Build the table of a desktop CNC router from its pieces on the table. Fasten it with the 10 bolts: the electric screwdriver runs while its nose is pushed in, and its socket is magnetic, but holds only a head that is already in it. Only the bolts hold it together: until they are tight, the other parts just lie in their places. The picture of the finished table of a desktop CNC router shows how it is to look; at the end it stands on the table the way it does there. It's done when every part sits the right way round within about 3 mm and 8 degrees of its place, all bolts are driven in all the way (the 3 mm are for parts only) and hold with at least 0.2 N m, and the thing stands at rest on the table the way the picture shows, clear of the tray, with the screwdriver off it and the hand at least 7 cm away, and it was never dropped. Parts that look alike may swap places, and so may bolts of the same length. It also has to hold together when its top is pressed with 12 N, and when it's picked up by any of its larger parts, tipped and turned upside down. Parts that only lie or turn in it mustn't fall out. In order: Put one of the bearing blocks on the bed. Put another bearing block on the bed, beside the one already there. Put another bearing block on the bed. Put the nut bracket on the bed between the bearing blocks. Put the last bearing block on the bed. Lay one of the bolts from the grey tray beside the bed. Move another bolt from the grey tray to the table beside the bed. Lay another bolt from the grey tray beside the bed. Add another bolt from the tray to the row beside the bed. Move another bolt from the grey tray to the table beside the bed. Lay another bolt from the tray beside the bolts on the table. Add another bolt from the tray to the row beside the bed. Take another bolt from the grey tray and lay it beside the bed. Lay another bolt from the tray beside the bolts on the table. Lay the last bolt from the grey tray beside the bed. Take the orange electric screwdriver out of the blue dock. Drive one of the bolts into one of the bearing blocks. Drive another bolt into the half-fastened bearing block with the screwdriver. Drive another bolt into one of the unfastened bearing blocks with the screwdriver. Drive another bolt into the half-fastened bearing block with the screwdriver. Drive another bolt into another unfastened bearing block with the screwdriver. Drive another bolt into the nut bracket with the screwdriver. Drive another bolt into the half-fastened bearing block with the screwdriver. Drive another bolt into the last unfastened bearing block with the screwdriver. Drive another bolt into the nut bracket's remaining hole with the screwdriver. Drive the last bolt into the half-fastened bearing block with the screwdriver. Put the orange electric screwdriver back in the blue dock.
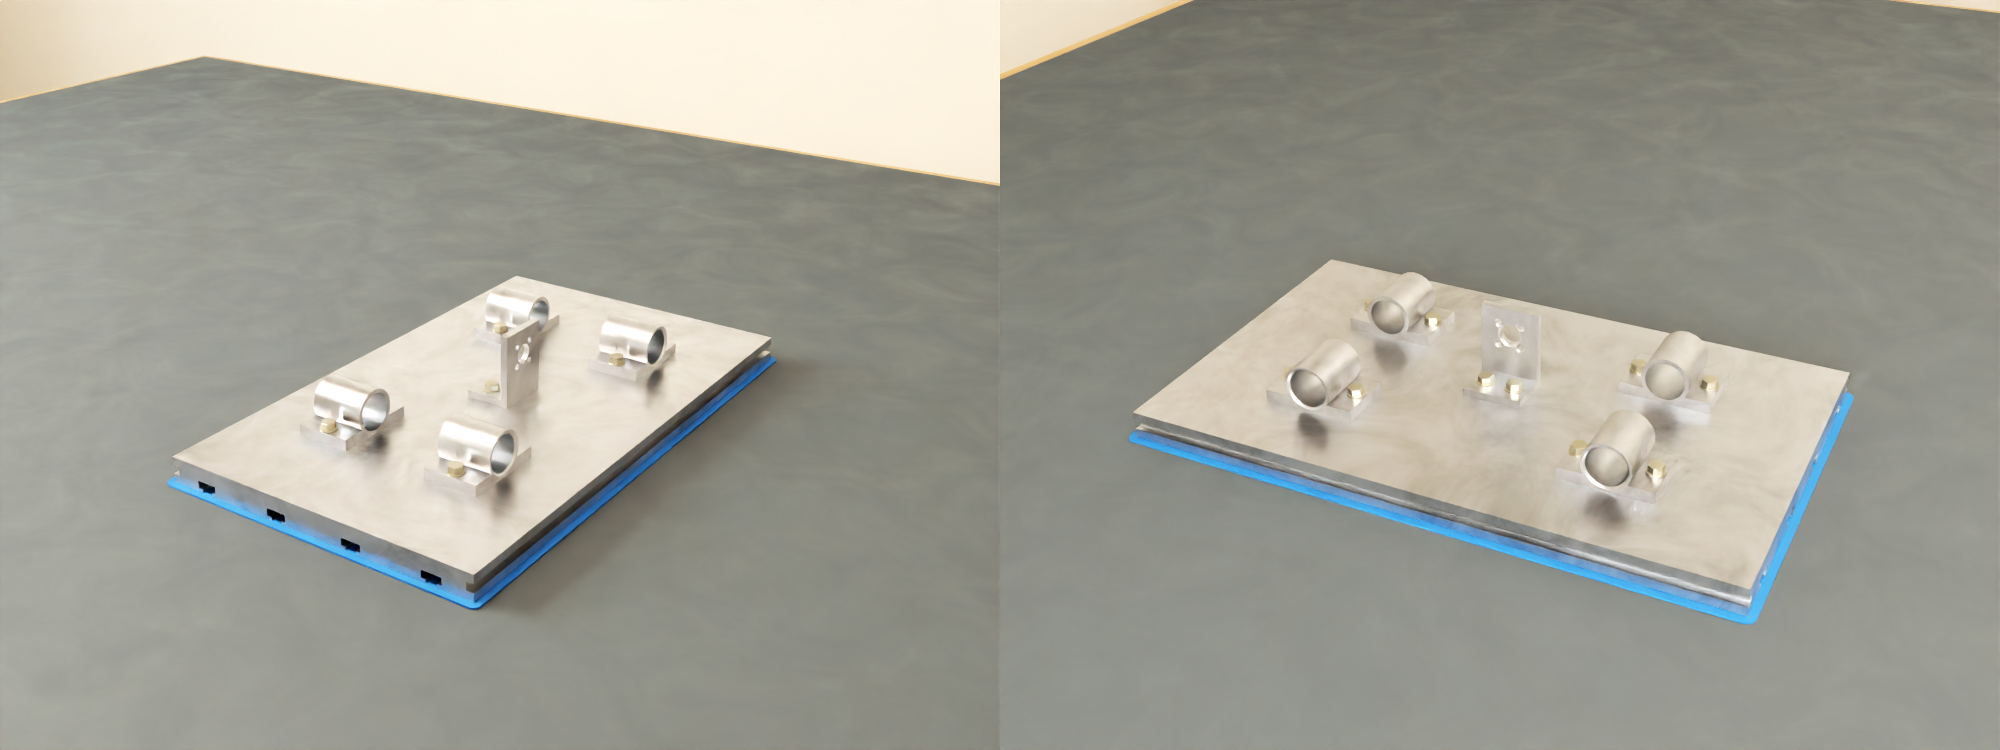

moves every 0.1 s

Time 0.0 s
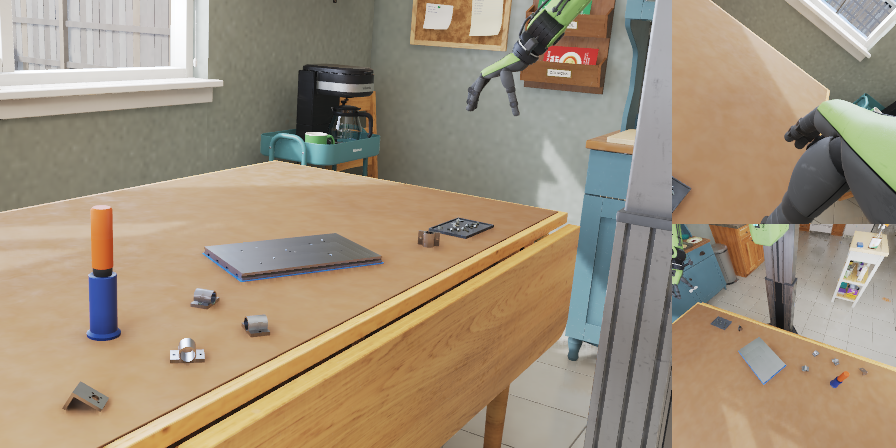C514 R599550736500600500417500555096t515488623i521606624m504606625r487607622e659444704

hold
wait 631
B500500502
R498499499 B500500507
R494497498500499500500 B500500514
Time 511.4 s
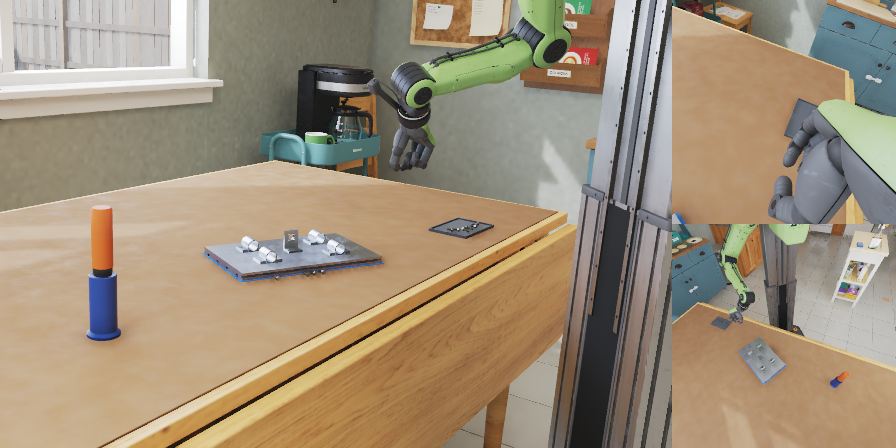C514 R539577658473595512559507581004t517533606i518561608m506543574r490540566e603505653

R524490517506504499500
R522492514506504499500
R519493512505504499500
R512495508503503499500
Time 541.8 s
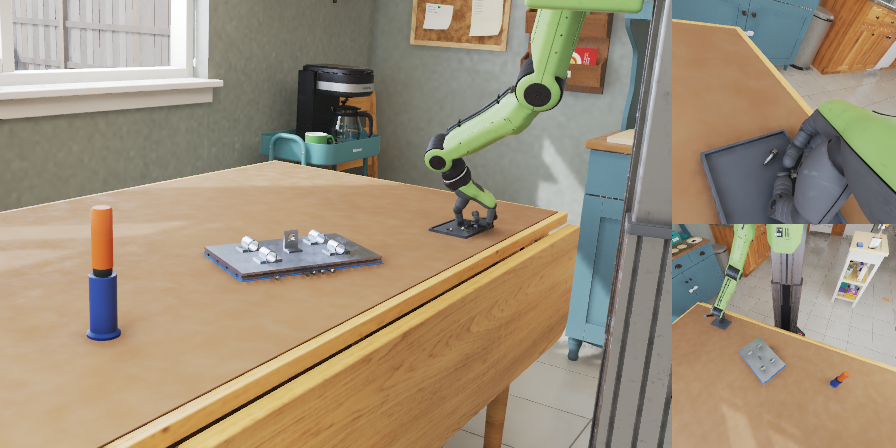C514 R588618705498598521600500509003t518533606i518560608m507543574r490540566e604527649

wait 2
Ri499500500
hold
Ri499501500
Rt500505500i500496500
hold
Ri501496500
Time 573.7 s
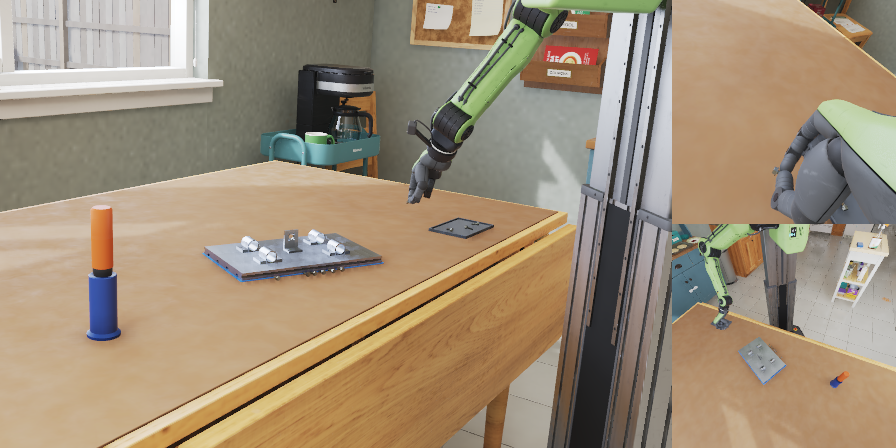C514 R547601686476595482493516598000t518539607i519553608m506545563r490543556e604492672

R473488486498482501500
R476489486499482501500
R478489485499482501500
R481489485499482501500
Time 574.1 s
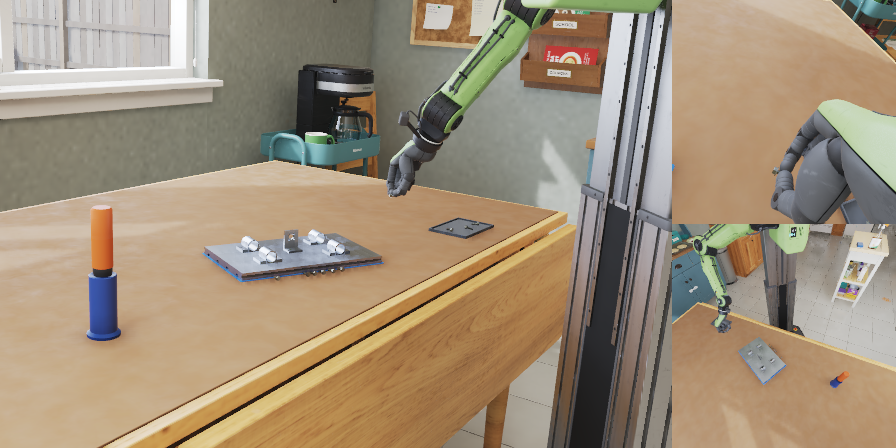C514 R537596679481595475467518593000t518539607i519553608m506545563r490543556e600488675

R484490484498482500500
R488492483498482500500
R491493481498482500500
R494494480498482500500
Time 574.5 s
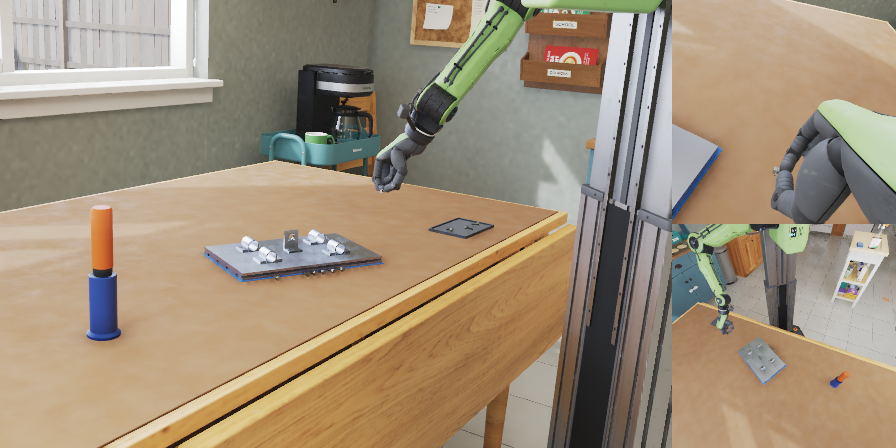C514 R532592671489594468444520580000t518539607i519553608m506545563r490543556e596484678

R496495480498482500500t500504498
R500496481497483500500
R504497482497484500500
R506497483497485500500
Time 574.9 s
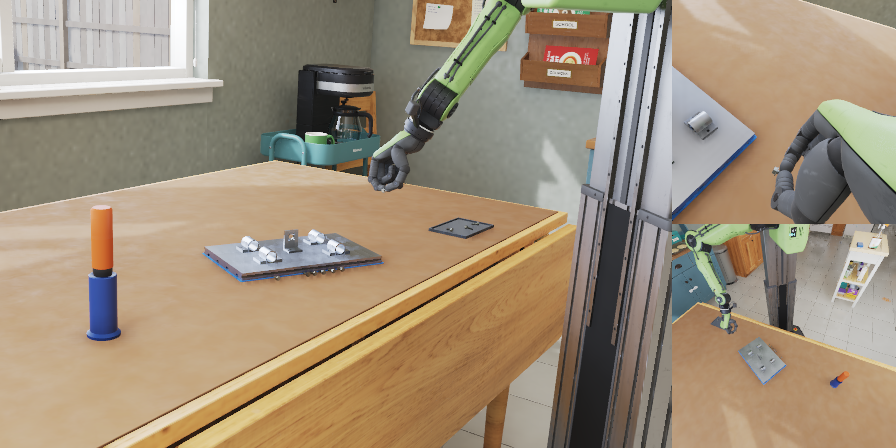C514 R533590663497593463425523562000t518539607i519553608m506545563r490543556e595481679

R508498485497486500500
R508498487497488500500
R508498489498490500500
R508499490498491500500
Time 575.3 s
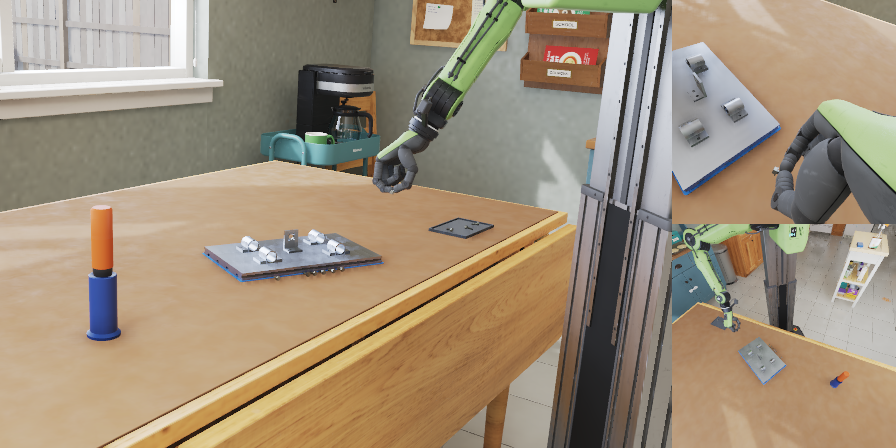C514 R537590657505592460415525547000t518539607i519553608m506545563r490543556e595479680

R507499492498493500500
R505499495498496500500
hold
hold
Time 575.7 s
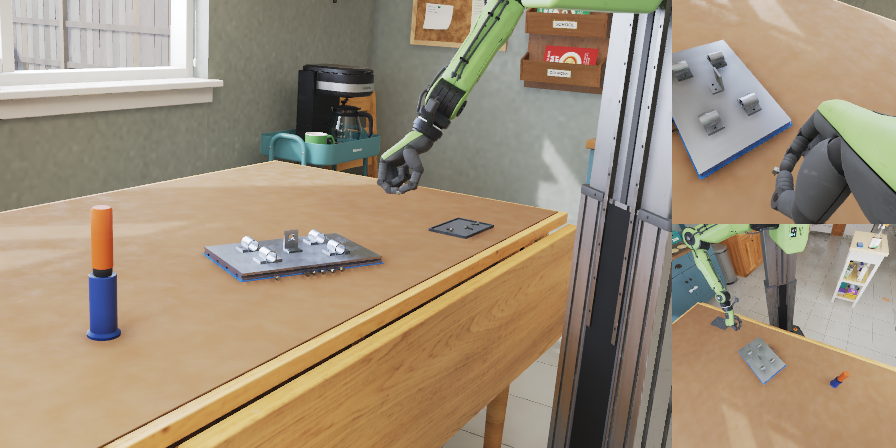C514 R539589655507591458412526540000t518539607i519553608m506545563r490543556e595479680

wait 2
B500500501
R499499499 B500500508
R495497496501498501500 B500500520
R489494492501496502500 B500500535
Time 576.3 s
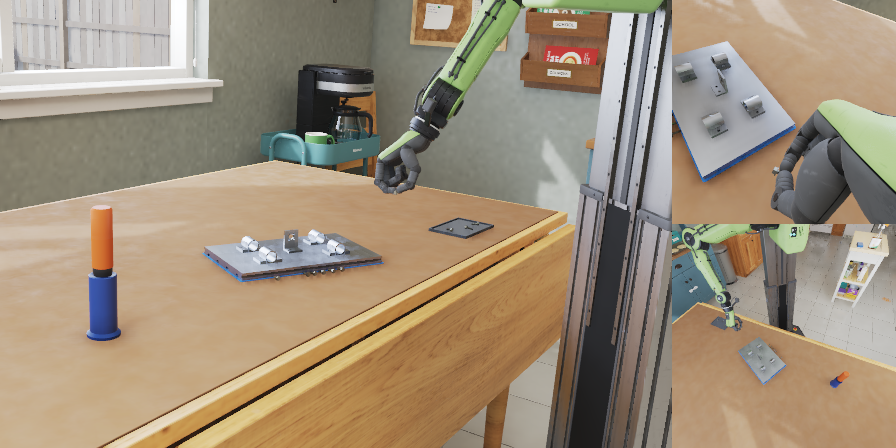C514 R536589653508591459411525537000t518539607i519553608m506545563r490543556e592479680

R486492488501495502500 B500500549
R486491487500495502500 B500500560
R488491488500495502500 B500500568
R492492489500496502500 B500500572
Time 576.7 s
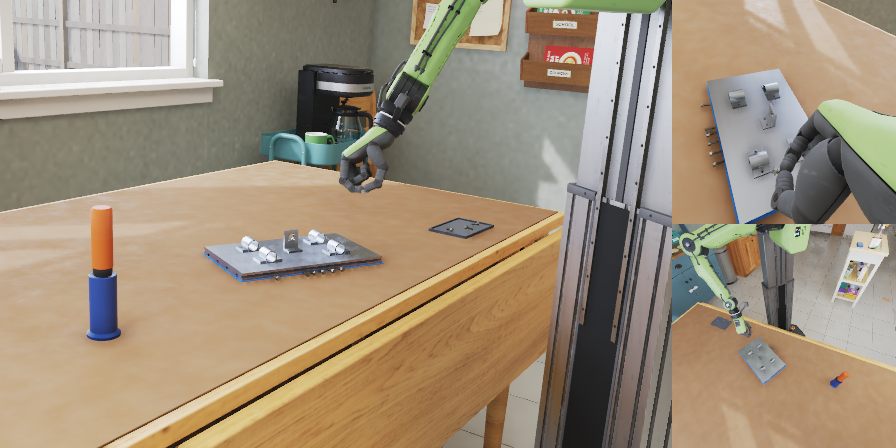C514 R517585634515591462403522514000t518539607i519553608m506545563r490543556e568477676

R495495492500497501500 B500500573
R498497495 B500500572
R500499499 B500500567
R501502503i501494496 B500500560
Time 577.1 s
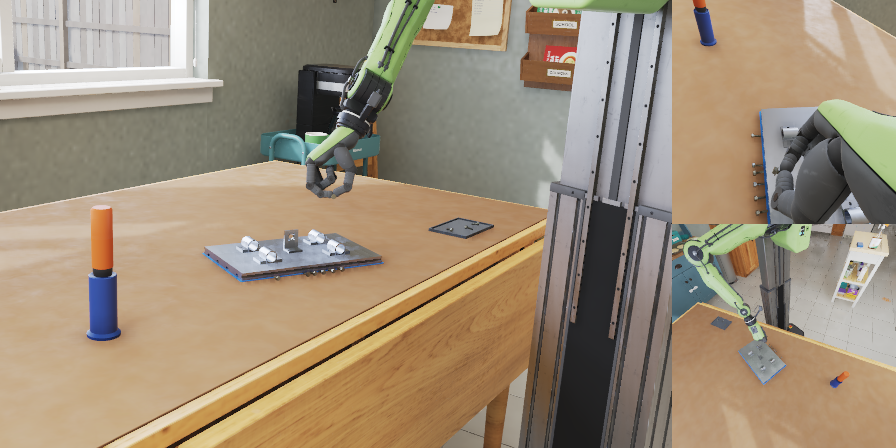C514 R503584611523591466403521491000t518539607i519553608m506545563r490543556e544477665

R503504507500502500500 B500500549
R505506510500504499500 B500500536
R506508514500505498500 B500500521
R507509517501505498500
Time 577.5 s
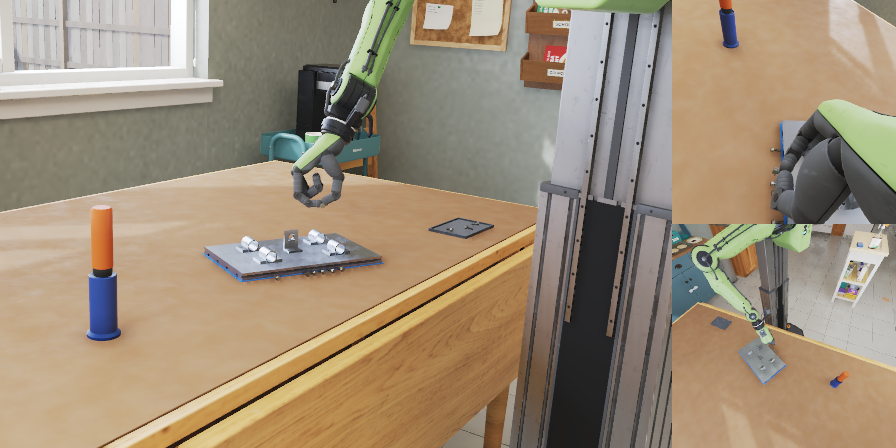C514 R499586603527591468404522484000t518539607i519552608m506545563r490543556e535478658

R507508517501505498500
R505507514501505498500
R503504508
R502502503
